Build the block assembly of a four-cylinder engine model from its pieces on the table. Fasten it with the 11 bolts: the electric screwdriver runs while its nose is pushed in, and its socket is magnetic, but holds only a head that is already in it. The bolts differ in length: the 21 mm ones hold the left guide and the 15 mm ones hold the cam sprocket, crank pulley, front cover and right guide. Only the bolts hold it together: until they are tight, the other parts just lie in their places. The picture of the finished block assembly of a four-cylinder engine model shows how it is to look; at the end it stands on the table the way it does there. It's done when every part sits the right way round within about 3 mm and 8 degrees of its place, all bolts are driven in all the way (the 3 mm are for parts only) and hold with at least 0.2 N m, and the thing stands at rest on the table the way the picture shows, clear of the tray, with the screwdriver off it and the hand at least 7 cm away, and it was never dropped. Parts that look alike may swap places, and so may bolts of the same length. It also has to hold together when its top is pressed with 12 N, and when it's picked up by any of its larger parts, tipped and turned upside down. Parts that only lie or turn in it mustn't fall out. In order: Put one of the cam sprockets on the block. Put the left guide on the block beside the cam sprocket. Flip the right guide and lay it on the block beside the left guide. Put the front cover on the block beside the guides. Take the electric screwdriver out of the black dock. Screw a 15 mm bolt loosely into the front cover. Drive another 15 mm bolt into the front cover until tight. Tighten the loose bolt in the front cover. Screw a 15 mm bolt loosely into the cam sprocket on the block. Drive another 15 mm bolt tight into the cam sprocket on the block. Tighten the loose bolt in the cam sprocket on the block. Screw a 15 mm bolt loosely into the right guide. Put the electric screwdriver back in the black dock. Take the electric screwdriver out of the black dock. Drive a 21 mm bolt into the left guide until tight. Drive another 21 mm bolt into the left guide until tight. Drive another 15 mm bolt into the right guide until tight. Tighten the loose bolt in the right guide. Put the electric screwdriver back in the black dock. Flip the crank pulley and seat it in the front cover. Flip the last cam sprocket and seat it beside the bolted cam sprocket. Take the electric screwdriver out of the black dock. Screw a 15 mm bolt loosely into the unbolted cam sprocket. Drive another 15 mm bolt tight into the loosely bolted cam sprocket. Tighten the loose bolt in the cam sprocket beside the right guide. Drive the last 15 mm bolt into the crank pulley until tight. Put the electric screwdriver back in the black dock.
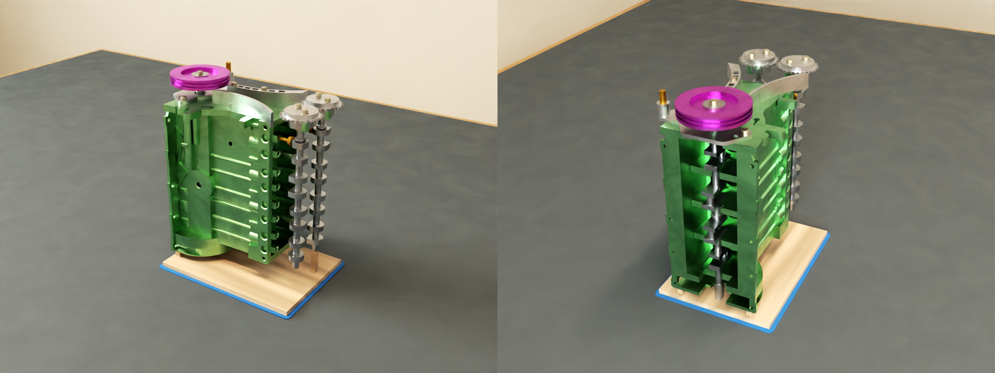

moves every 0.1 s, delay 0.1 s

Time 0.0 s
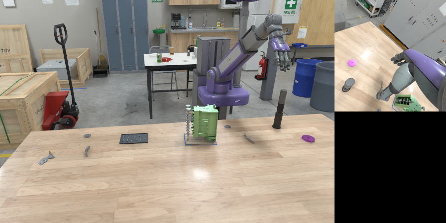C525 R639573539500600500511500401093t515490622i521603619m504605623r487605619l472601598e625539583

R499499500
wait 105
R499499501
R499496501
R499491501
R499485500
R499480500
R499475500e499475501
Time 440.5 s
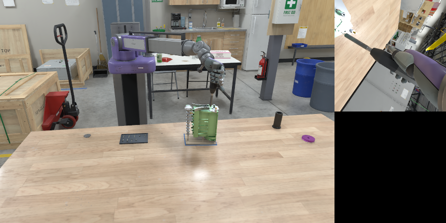C525 R547582494461542418592517466000t566596579i521545589m505536583r489532578l473540574e524553562

hold
hold
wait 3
R499500502
R499503504501500500500
R499503504
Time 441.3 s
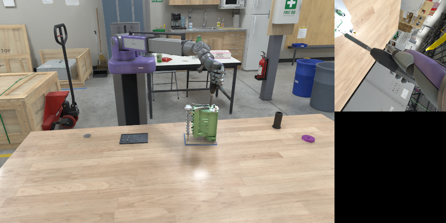C525 R547583494461542418592518466000t566596579i521545589m505536583r489532578l473540574e524554563

R499501502
hold
hold
R499498500
R499499500
R499499500
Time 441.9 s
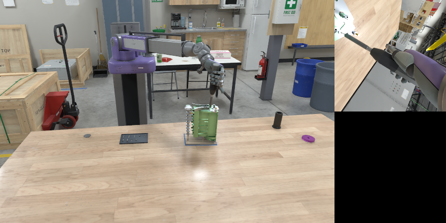C525 R547584494461542418592518466000t566596579i521545589m505536583r489532578l473540574e525555562

R499499500
hold
R499499500
hold
R499499500
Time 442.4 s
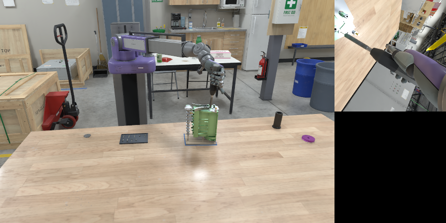C525 R547584494461542418592518466000t566596579i521545589m505536583r489532578l473540574e525555562

hold
hold
hold
R499499502
hold
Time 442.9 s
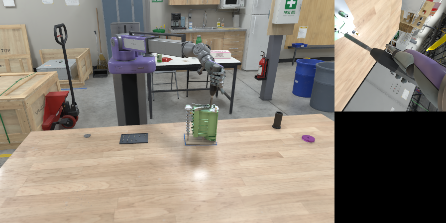C525 R547584493461543418592518466000t566596579i521545589m505536583r489532578l473540574e525555562

hold
R498498502
hold
hold
R499497501
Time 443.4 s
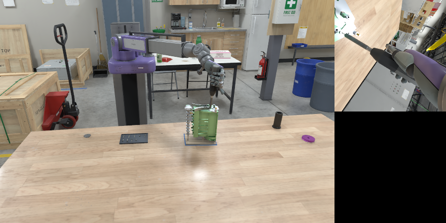C525 R547585494461542418592518466000t566596579i521545589m505536583r489532578l473540574e524556562

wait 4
R498498503499501499500
R498497506497501499500
R498497507496500498500
R497497507495500498500
R497497507495500499500
